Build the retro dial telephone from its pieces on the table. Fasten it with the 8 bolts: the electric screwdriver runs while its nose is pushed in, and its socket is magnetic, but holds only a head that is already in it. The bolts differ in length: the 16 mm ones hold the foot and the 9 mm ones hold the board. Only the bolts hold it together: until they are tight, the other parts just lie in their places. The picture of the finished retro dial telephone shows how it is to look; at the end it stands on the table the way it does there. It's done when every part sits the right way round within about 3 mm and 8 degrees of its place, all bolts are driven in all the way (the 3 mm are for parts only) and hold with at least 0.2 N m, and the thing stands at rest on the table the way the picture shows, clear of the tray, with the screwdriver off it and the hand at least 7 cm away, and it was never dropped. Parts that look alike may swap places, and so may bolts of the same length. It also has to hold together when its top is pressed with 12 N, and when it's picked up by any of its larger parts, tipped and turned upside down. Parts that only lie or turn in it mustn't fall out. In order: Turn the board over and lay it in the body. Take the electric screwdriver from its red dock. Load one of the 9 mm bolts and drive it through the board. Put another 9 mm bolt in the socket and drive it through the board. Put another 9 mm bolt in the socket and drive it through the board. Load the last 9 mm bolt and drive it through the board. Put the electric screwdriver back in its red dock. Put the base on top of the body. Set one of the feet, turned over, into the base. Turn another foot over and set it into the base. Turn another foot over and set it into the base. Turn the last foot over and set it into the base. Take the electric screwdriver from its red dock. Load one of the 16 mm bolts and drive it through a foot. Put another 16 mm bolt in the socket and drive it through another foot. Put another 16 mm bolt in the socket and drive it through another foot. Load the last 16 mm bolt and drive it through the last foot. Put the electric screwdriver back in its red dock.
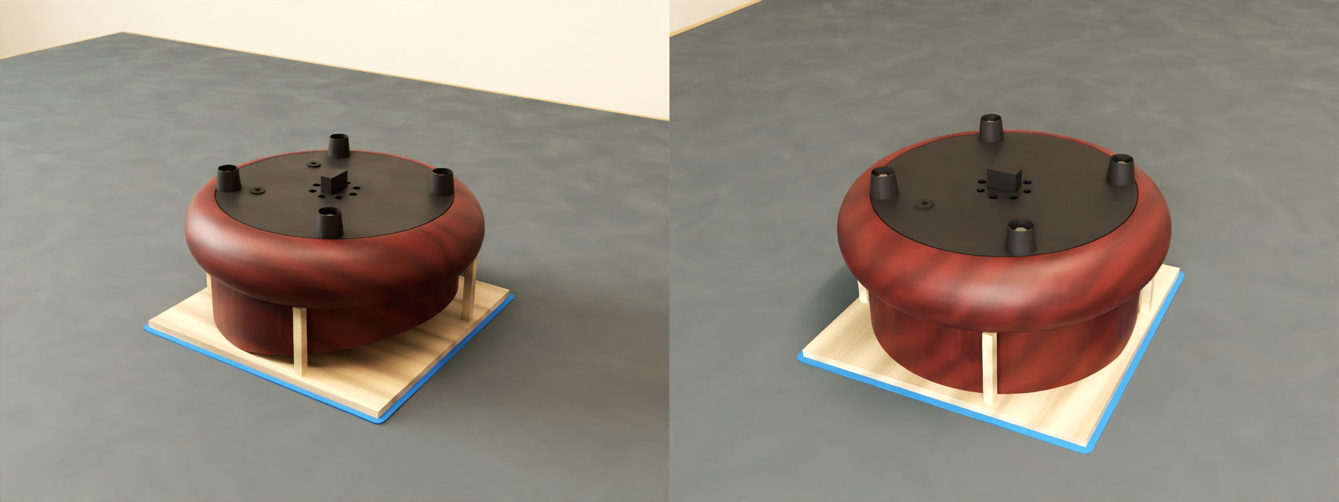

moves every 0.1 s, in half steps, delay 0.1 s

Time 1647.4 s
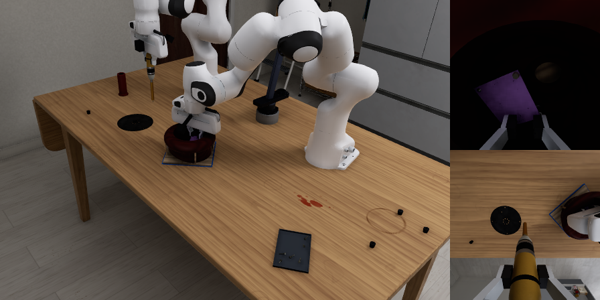C532 R433643632500600499566500425030e494551727 L479701592500600500414500551020e554578540

hold
hold
hold
hold
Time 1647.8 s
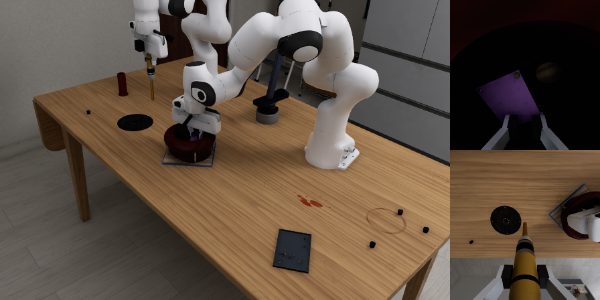C532 R433643632500600499566500425030e494551727 L479701592501600500414501551017e555578540

hold
hold
hold
hold
hold
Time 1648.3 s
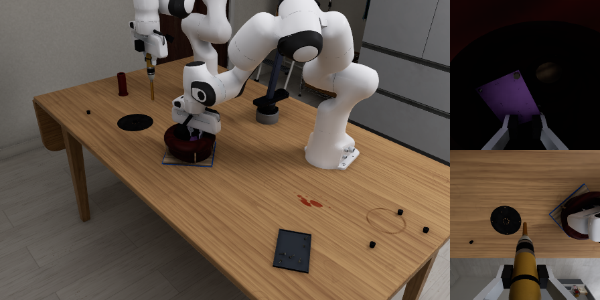C532 R433643632500600499566500425030e494551727 L479701592501600500414501551017e555578540

hold
hold
hold
hold
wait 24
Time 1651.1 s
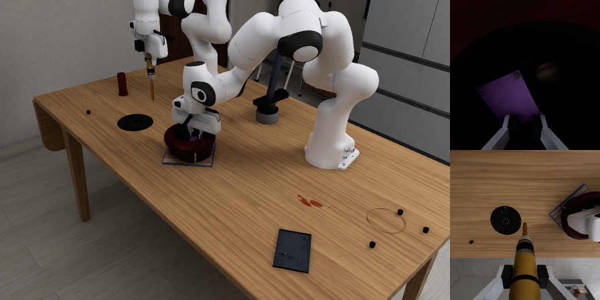C532 R433643632500600499566500425030e494551727 L479701592501600500414501551017e555578540

hold
hold
hold
hold
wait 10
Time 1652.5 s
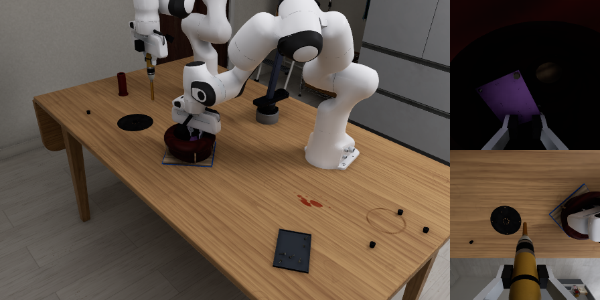C532 R433643632500600499566500425030e494551727 L479701592501600500414501551017e555578540

hold
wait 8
L497500502501500502496
L497500502501500502506
hold
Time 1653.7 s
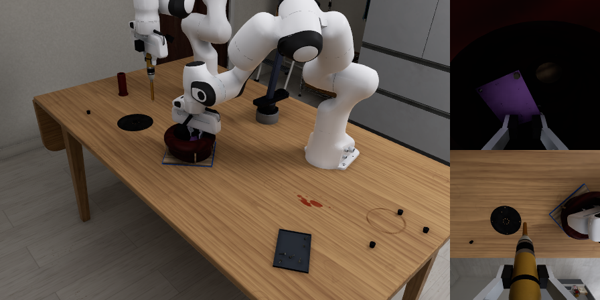C532 R433643632500600499566500425030e494551727 L479701592501600500414500551017e555578540

hold
hold
hold
hold
hold
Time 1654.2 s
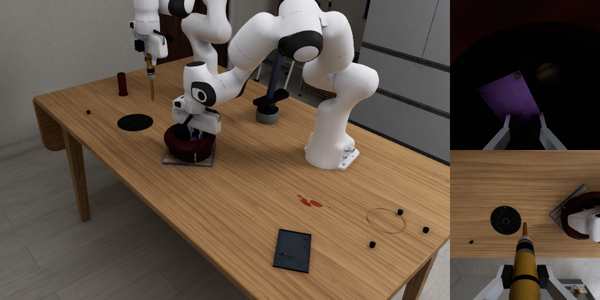C532 R433643632500600499566500425030e494551727 L479701592501600500414500551015e555578540

hold
hold
hold
hold
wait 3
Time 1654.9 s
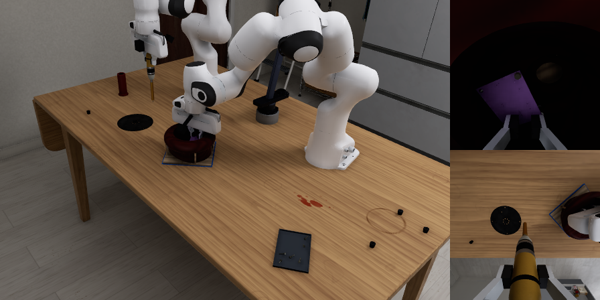C532 R433643632500600499566500425030e494551727 L479701592501600500414500551015e555578540

hold
hold
hold
hold
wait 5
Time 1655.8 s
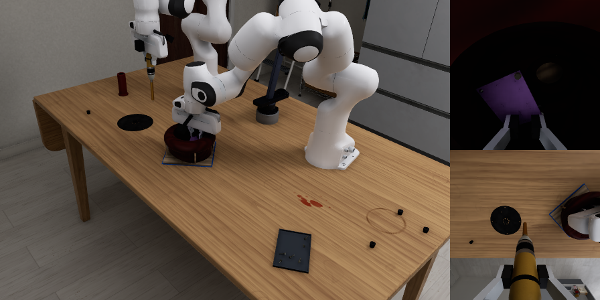C532 R433643632500600499566500425030e494551727 L479701592501600500414500551014e555578540

hold
hold
hold
hold
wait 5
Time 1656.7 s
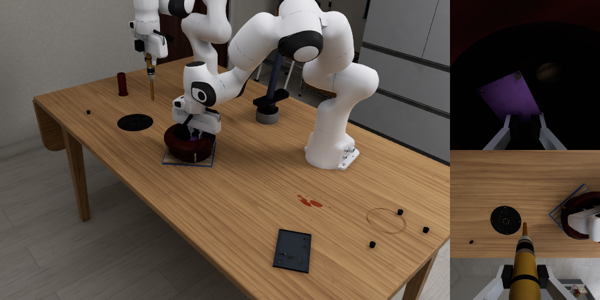C532 R433643632500600499566500425030e494551727 L479701592501600500414500551014e555578540

hold
hold
hold
hold
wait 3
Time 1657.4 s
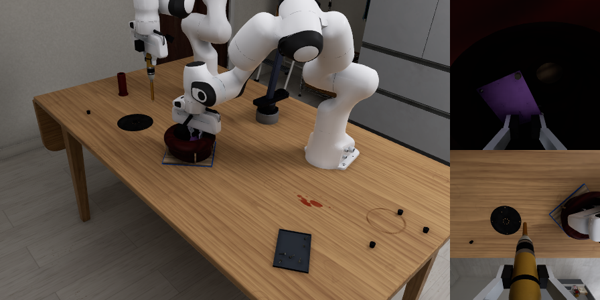C532 R433643632500600499566500425030e494551727 L479701592501600500414500551014e555578540

hold
hold
hold
hold
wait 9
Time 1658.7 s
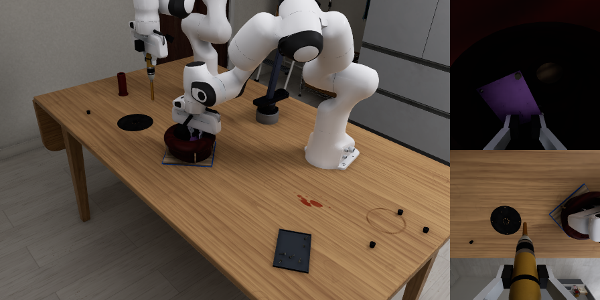C532 R433643632500600499566500425030e494551727 L479701592501600500414500551014e555578540

hold
hold
hold
hold
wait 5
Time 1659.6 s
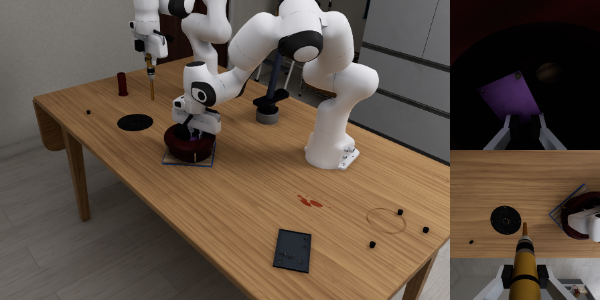C532 R433643632500600499566500425030e494551727 L479701592501600500414500551014e555578540

hold
hold
hold
L495500504500500500505
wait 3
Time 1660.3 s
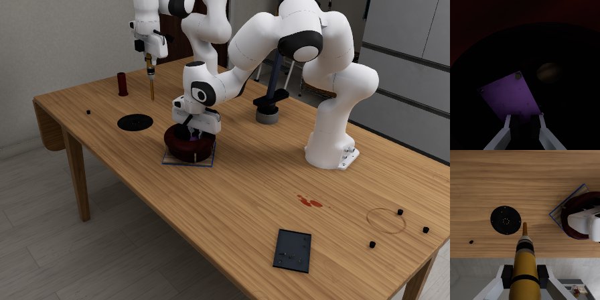C532 R433643632500600499566500425030e494551727 L479701592501600500414501551012e555578540

hold
hold
hold
hold
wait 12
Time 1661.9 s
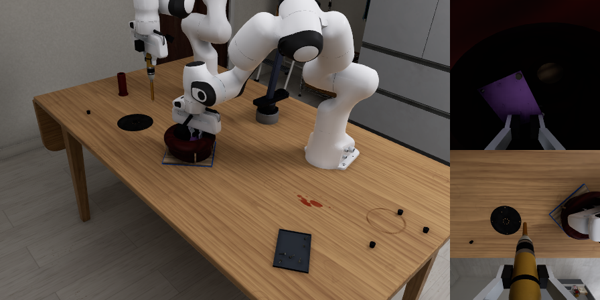C532 R433643632500600499566500425030e494551727 L479701592501600500414501551012e555577540

hold
hold
hold
hold
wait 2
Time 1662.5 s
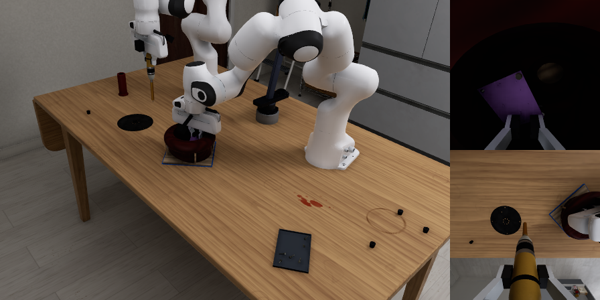C532 R433643632500600499566500425030e494551727 L479701592501600500414501552012e555577540

hold
hold
hold
hold
hold
